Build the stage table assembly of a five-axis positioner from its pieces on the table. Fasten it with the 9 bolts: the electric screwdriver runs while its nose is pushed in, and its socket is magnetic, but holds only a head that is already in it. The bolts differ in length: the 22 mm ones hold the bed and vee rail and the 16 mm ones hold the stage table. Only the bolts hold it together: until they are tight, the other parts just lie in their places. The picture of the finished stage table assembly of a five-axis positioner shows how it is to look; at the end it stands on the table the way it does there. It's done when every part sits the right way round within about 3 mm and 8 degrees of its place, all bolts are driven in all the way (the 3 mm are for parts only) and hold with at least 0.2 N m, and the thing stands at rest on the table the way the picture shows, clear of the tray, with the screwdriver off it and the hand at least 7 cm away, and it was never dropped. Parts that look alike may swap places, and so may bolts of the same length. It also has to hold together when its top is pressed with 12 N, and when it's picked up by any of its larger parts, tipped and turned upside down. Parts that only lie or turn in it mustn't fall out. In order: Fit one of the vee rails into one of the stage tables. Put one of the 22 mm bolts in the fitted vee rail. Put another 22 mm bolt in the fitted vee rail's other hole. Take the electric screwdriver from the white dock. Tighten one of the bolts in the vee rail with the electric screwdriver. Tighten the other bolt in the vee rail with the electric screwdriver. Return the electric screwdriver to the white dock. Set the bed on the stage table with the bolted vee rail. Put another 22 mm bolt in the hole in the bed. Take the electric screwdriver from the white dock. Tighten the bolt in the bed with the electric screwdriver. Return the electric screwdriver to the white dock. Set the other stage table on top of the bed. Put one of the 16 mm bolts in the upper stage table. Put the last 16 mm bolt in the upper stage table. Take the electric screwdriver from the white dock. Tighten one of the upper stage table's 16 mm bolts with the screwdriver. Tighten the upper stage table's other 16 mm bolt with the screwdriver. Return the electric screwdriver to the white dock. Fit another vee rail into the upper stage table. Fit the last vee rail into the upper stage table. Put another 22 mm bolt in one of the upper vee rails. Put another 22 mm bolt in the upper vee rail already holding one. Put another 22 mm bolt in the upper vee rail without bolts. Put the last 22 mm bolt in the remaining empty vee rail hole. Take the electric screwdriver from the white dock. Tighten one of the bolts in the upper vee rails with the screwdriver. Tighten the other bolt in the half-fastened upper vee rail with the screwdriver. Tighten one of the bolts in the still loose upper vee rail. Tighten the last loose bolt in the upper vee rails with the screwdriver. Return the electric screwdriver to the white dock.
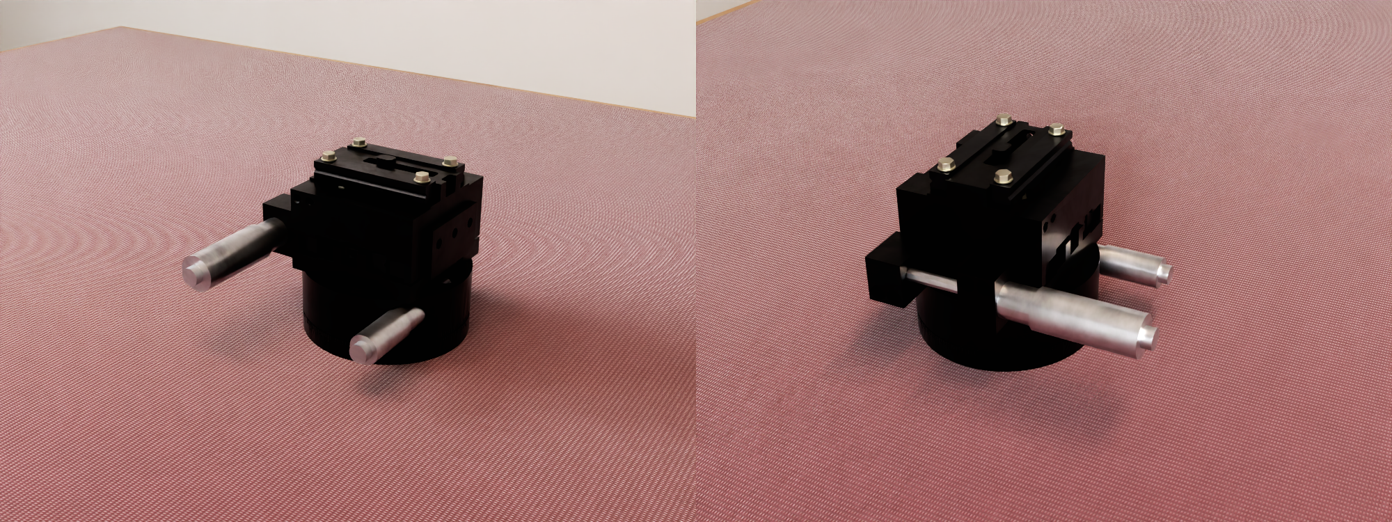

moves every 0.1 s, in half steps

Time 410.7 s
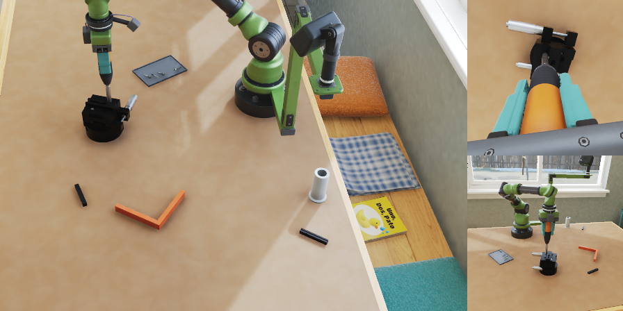C545 R427789619501600500514500401036e479743676

hold
R498510501
hold
hold
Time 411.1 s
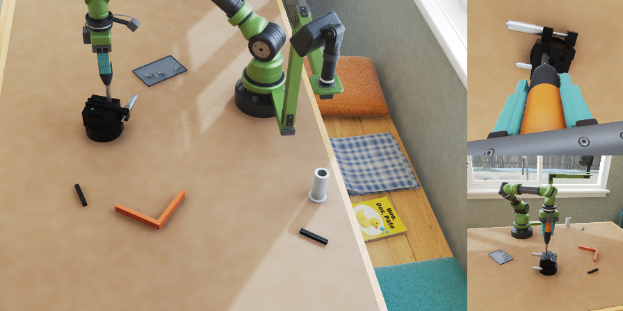C545 R427789619501600500514500401036e479743676

hold
hold
R498510501
hold
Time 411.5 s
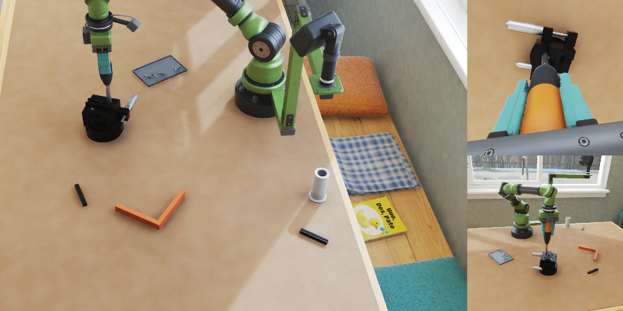C545 R427790619501600500514500401036e478743676

R498510501
hold
R498510501
hold
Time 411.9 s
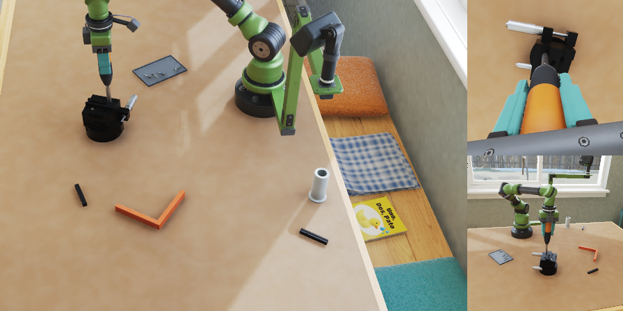C545 R427790619501600500514500401036e478743676

hold
R498510501
R500510500
hold
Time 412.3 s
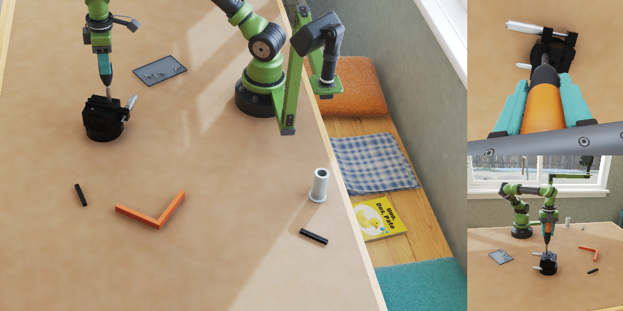C545 R427790619501600500514500401036e478743676

hold
R498510501
hold
R498510501
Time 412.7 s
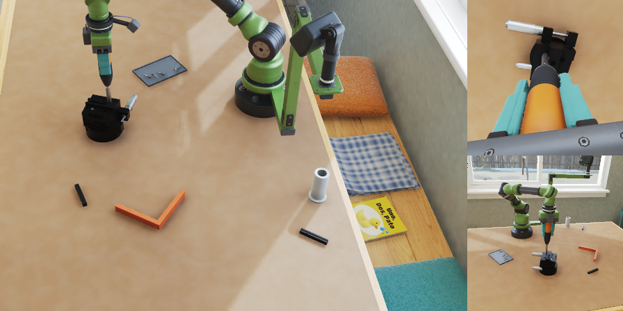C545 R427790619501600500514500401036e478744676

hold
hold
hold
hold
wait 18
